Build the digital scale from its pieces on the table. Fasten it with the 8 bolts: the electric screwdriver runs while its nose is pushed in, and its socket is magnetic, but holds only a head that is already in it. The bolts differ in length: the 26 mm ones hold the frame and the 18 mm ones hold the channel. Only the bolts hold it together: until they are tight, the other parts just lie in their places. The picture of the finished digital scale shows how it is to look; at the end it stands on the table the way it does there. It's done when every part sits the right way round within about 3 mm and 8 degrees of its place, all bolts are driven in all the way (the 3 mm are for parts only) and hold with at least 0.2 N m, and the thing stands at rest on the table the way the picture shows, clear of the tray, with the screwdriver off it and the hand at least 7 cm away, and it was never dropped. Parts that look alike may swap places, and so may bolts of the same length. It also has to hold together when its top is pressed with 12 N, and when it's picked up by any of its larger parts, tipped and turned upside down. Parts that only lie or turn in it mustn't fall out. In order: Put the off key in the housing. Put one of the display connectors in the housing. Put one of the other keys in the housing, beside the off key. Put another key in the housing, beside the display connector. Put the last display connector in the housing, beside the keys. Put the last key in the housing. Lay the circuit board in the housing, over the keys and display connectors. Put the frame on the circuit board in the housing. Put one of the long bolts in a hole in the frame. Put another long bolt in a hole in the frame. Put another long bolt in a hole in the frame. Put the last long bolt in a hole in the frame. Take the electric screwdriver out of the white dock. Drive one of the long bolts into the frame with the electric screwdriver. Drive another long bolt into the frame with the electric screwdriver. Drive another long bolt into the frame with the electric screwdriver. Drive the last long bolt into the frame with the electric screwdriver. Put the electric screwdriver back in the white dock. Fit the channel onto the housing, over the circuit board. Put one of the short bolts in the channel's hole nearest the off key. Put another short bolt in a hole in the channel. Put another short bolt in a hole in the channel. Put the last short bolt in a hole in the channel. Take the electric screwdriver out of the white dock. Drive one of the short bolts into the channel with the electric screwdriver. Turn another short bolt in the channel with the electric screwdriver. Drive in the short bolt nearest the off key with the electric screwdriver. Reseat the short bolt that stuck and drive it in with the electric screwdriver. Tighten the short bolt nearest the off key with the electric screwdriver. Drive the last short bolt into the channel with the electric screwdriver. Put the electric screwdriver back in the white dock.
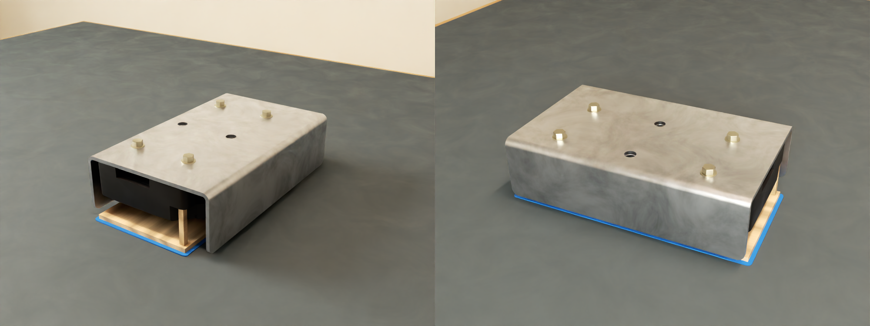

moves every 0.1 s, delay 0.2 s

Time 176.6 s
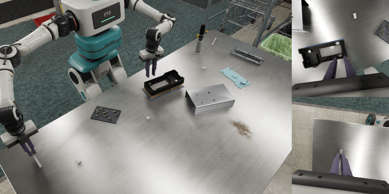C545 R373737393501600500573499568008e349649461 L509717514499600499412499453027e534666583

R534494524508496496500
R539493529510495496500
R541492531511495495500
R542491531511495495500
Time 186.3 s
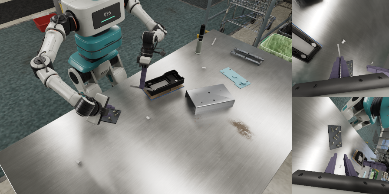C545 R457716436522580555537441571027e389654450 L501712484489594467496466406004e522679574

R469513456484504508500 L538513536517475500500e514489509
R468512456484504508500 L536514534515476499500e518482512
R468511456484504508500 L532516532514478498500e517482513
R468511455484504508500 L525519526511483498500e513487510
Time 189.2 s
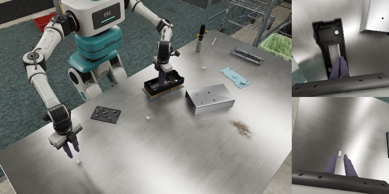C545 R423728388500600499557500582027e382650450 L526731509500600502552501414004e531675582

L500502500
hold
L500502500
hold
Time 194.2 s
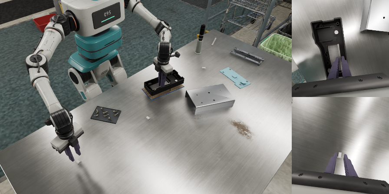C545 R423735388500600499557500582027e384653450 L526731509500600501552501414011e529678582

L499474501e510479499
L500475501e509478500
L500480501
L500486500e504487500
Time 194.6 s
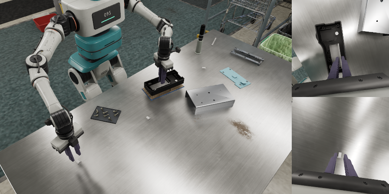C545 R423735388500600499557501582027e384653450 L526722509500600501552501414011e532670581

L500493500
hold
hold
hold
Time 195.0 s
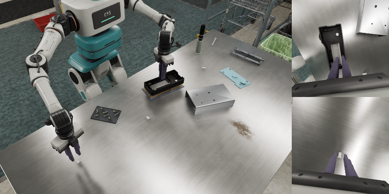C545 R423735388500600499557500582027e384653450 L526716509500600501552501414011e533667581

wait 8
R500503500
R499508500
R499515500
R500519500
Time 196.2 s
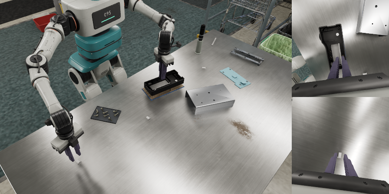C545 R423737388500600499557500582027e384654450 L526717509500600501552501414011e533667581

R500517500
R500514500
R500509499
R500505500499500500479
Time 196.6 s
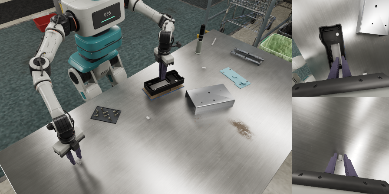C545 R423744388500600499557500582027e387657450 L526717509500600501552501414011e533667581

hold
R500500500500500500500
hold
hold
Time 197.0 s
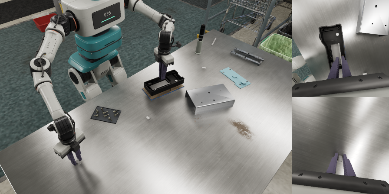C545 R423746388500600499557501582013e387658450 L526717509500600501552501414011e533667581

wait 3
R500499500
R500496500
R500491500
R500485500
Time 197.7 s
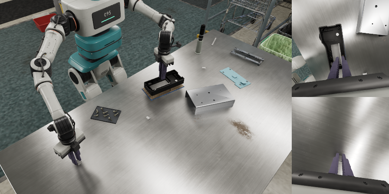C545 R423745388500600499557501582013e386657450 L526717509500600501552501414011e533667581

R499482500
R500485500
R500490500
R500495500
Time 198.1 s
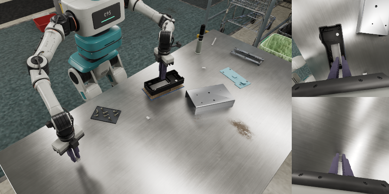C545 R423738388500600499557501582013e384654450 L526717509500600501552501414011e533667581

hold
R500500500
hold
Re498510501
hold
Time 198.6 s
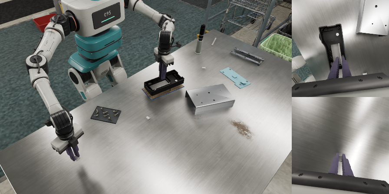C545 R423737388500600499557501582013e384654450 L526717509500600501552501414011e533667581

hold
hold
hold
L500500500500500500503
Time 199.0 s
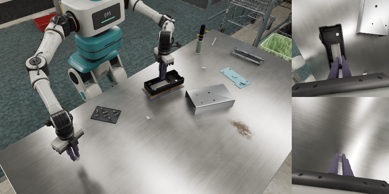C545 R423737388500600499557501582013e383656450 L526716509500600501552501414011e533667581

R504499504501497499500 L498499498499504500500e502494502
R508497510502493498500 L495498497497509499505e505489504
R514495518503488496500 L492496494495516499500
R521494525504483494500 L489495491493523499507
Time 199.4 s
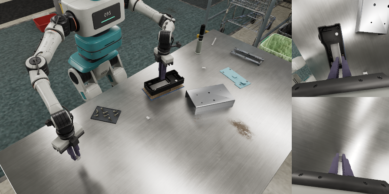C545 R425736390501600500553499585013e383655450 L525716508501600499546499411011e534665582

R527491532505478493500 L485493488491529498500
R533489538506474491500 L482493485490534496503
R533489540506473490500 L481493485490536494500e503497503
R532489541505472489500 L480492485490536493500
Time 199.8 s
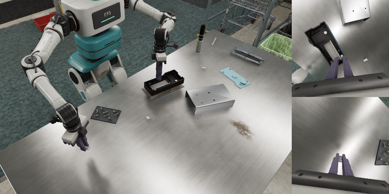C545 R436732404510599509522489597013e378655451 L519713503502599486504486401021e535665583

R533488542504472488500 L480491485489535492500
R534488541504473487500 L480491485489535491505
R534489540503474486500 L480491486489535489500
R534490539502474485500 L480491485489535487500
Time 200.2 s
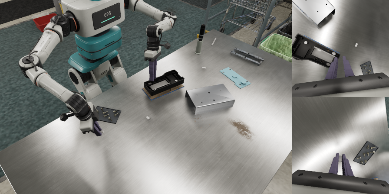C545 R451727422521595522478483596013e377656451 L510710496502595469450474418026e536664584

R534489540501474484500 L480491485489534486500e501494501
R534489541501475484500 L481490485489533484504
R534488541500476483500 L482490485489532483500
R532488541499476482500 L481491485489532482500
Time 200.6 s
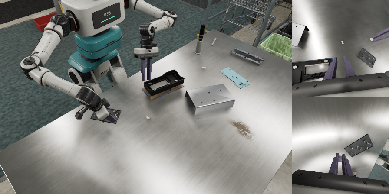C545 R466722440532589534439492579013e378657451 L501705489502588453411481459030e536662585

R533486541498476481500 L481490486489531480500
R533487540498477481500 L481490487489529479500
R529489535498481483500 L483494486491525481500
R525490529498484485500 L486498485492521484505
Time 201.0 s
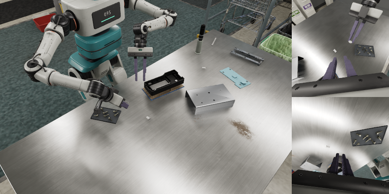C545 R480717458541579545415515551013e382661451 L493701482502579438401508507030e536660584

R518492521499488489500 L490501485494515489500
R511495514499493493500 L493504487496509493500
R505498507499497496500 L496506490498504496500
L498506494499501499497
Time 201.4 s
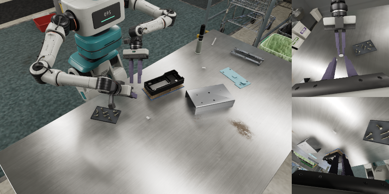C545 R488714468545573551411531534013e386664452 L488701476500573431408527529035e535659581

L500504497
L501501499500500500500
hold
hold
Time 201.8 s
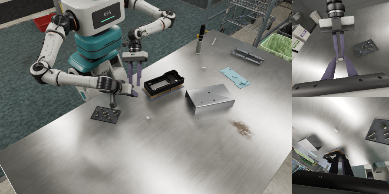C545 R489713469546573551411532534013e386664452 L488703474500572431409529530032e534660580

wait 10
L500501500
L500505497500499501500
L501509494500499502500
L500511492500499502500
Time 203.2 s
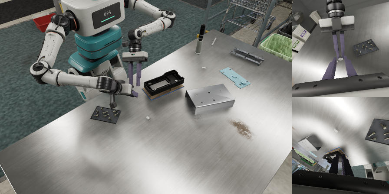C545 R489713469546573551411532534013e386664452 L488704474501572431409528529032e534661579

L500511492500499502500
L500508493
L500505496500500501485
hold
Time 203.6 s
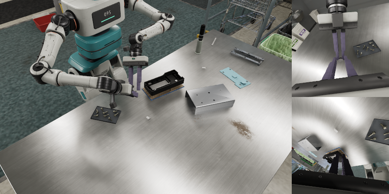C545 R489713469546573551411532534013e386664452 L488708470500572431407526528032e532664578

hold
hold
hold
hold
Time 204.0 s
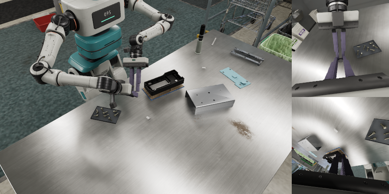C545 R489713469546573551411532534013e386664452 L488709470499572431407525528022e532664578

L500500500500500500493
hold
hold
L500500500500500500504
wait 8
Le491527501
hold
hold
hold
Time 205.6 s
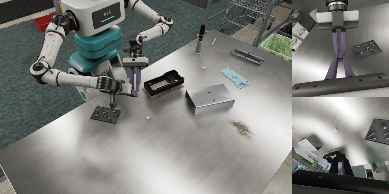C545 R489713469546573551411532534013e386664452 L488709470499573431407525528022e530671578

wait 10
R501500500501500500516
hold
R500500500500500500500
hold
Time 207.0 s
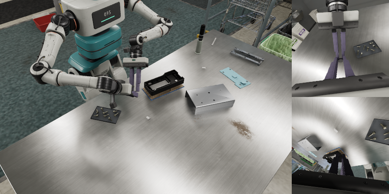C545 R489713469546572552411532534013e386664452 L488709470499572431407525528022e530671579

hold
hold
hold
hold
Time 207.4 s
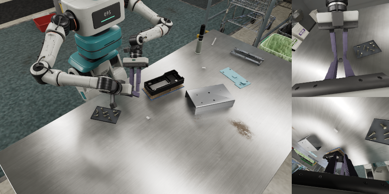C545 R489713469546572552411532534029e386664452 L488709470499572431407525528022e530671579

hold
R499498498
R497495496
R497493494498499500500
R497494492495497500503
R500498490491493501500 L500499501500499500500
R505503490487489502500 L501498504501499500500
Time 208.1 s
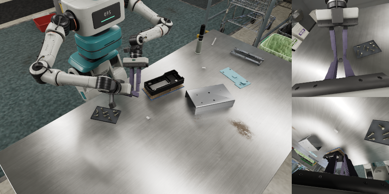C545 R488711467545574550411533532029e386663452 L488709470499572431407525528022e530671579

R511508492483485503500 L504498510503497502500
R515514493479482503495 L509499517506494505500
R518518493478480504500e539490502 L515503525511490508500
R519519493478479506500 L521507532515486510500
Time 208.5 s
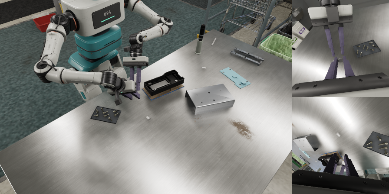C545 R491713463534585541406534507032e397660451 L489708473500574433406522525022e531670580

R519519492479479507500 L524510537518482511500
R518519493481478508500 L527513541520479511500
R517516493483479508500 L528514543521477510500
R515513495485482508500 L528514543521476509500
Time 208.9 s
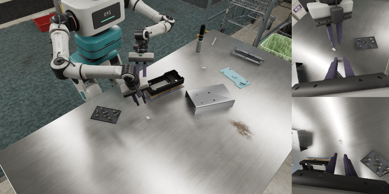C545 R499722459516597520408522466027e417657455 L499711488501588452400503505022e535669585

R511509497489487506500 L528514542521476507500e505494506
R507506498493491504500 L526514540520477505500
R503503498496495502500 L522515535518480503500
R501501499 L517517528514484502500
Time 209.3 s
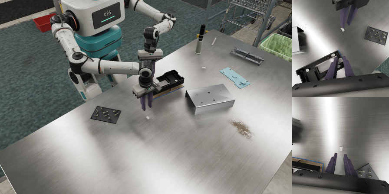C545 R505727457502600503419503442027e430655461 L511718507501598481405495468022e537668589

L510516518509490501500
L505515509505495500500
L502512503
L501507500
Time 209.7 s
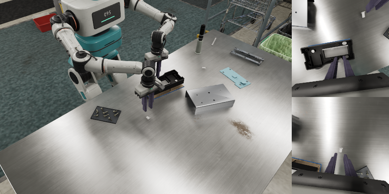C545 R505727457501600500420501440027e430655462 L517724518499600499414499449022e537669590

L500503500
hold
hold
hold
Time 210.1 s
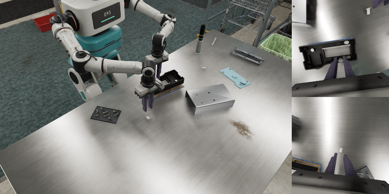C545 R505727457501600500420501440027e430655462 L517727518500600500415500448022e536670590

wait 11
L500501500
L500502500
L500502500
L500502500
L500502500
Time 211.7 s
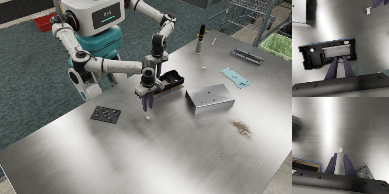C545 R505728457501600500420501440027e430655462 L517728518500600500415500448022e536671590

L500502500501500499500
L500502500
L500501499500500500500
L500501500
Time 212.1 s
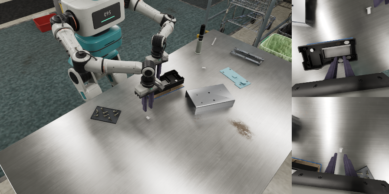C545 R505727457501600500420501440027e430655462 L517729518501600501415501448022e536671590

hold
hold
hold
hold
